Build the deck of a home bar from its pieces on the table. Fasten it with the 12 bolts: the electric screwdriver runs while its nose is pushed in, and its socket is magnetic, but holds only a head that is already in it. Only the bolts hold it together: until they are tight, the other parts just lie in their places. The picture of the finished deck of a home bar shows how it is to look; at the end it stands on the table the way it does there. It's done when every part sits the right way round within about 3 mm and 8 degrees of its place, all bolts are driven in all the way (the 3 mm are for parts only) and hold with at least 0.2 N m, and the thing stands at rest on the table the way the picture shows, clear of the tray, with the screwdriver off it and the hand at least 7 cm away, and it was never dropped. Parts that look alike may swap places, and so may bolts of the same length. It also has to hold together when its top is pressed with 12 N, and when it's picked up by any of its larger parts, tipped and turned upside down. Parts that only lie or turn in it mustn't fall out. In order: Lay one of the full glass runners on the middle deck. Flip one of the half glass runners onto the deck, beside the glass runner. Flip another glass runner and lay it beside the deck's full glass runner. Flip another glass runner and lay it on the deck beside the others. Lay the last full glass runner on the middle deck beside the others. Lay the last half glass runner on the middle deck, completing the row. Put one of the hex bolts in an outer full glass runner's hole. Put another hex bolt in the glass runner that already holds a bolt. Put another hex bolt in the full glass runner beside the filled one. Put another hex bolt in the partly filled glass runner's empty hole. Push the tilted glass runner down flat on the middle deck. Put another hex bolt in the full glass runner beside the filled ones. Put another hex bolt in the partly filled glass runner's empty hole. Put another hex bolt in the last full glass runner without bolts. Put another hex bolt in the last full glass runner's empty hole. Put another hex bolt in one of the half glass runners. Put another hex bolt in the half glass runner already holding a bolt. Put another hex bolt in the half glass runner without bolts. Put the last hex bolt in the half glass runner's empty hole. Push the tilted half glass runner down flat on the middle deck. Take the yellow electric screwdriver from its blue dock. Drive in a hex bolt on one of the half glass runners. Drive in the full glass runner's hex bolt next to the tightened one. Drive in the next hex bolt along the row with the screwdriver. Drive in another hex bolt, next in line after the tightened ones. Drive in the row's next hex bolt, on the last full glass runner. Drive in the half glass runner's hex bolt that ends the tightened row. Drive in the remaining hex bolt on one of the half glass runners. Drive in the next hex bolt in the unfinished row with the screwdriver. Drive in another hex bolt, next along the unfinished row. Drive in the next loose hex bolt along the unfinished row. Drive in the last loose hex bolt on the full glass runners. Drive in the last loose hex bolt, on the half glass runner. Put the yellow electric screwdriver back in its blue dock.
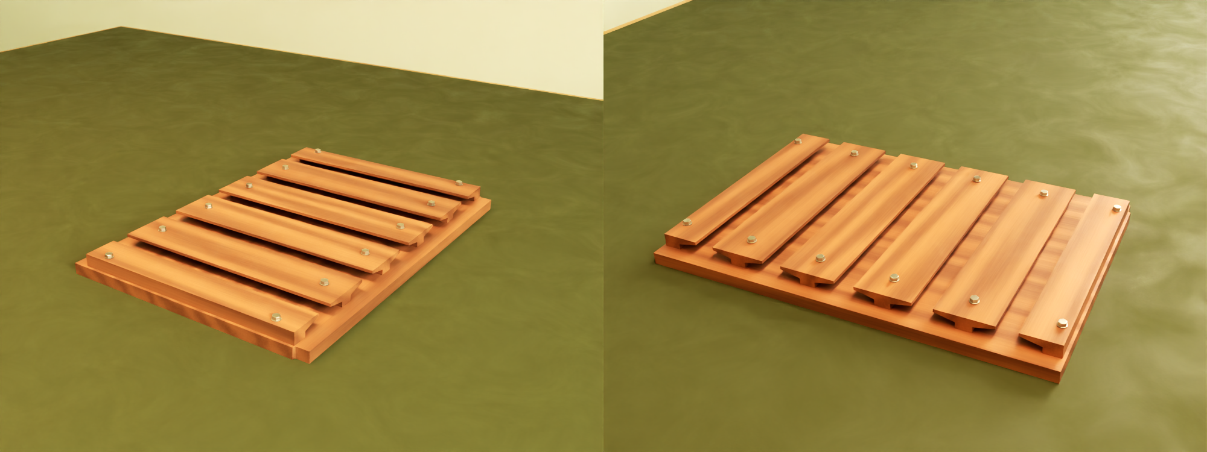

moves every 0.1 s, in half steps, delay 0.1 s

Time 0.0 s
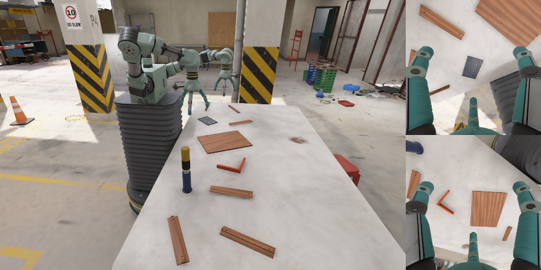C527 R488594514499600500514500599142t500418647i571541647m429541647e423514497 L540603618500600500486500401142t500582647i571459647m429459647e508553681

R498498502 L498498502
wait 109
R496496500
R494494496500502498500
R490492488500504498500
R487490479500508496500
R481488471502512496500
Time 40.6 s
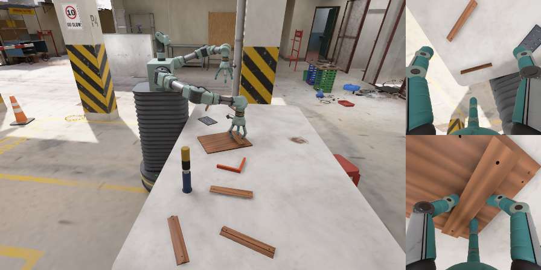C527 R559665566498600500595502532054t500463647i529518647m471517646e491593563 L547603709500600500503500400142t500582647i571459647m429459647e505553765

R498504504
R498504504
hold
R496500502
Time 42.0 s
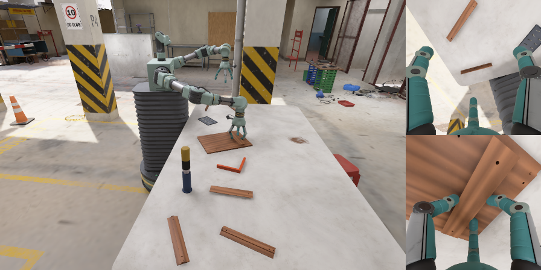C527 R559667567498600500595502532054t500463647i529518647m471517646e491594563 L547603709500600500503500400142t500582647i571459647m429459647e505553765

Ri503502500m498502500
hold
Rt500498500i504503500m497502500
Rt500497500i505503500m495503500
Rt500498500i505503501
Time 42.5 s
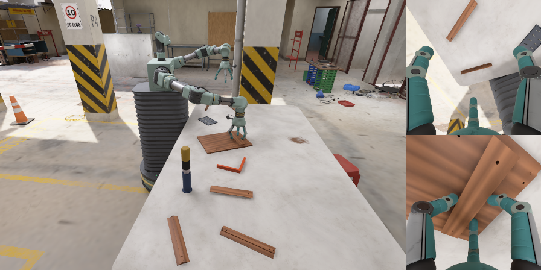C527 R559667567498600500595502532059t500460647i532519646m469518646e491594563 L547603709500600500503500400142t500582647i571459647m429459647e505553765

Ri504503501m495503501
hold
R498496502
R498494502
R498490500
R498484502m499501500
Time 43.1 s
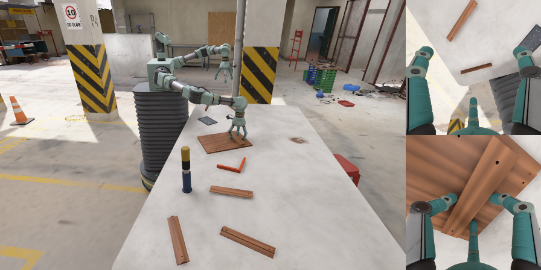C527 R559666567498600500595502532066t500459647i535521647m465521646e491593563 L547603709500600500503500400142t500582647i571459647m429459647e505553765

R496474502i499499500m501500500
R496464502m501499500
R496444502t500501500i498498500
R498426504
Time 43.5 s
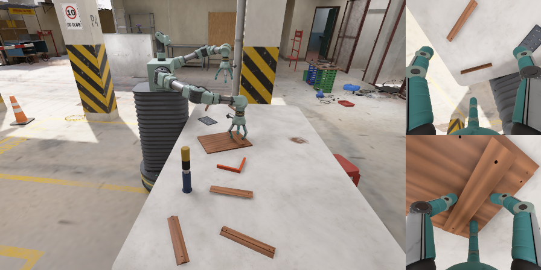C527 R559664566498600500595502532066t500459647i536521647m465521647e491592563 L548603709500600500503500400142t500582647i571459647m429459647e505553765

R498422504
R496430504500500502500
R496452502
hold
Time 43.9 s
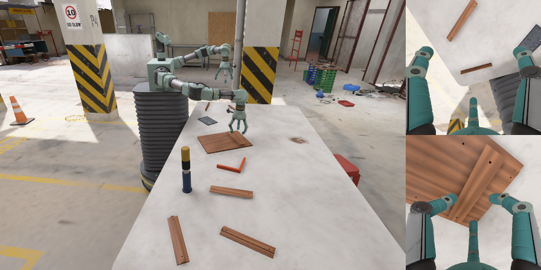C527 R560654567498600500595502532064t500460647i535520647m465520647e490587561 L547603709500600500503500400142t500582647i571459647m429459647e505553765

hold
hold
R498494502
hold
hold
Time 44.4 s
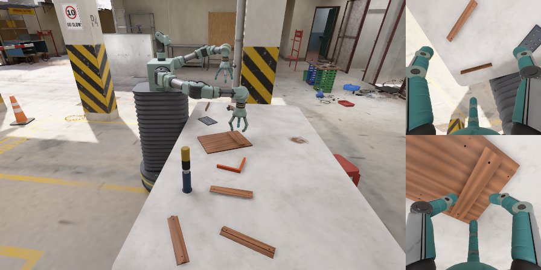C527 R559651567497600500595503531064t500460647i534520647m465520647e491585562 L548603709500600500503500400142t500582647i571459647m429459647e505553765

hold
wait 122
L498500502500498500500t500497500i498501500m502501500
L500506502500492500500t500489504i486508505m514508505
L504516502500484500500t500478505i471517506m529517506
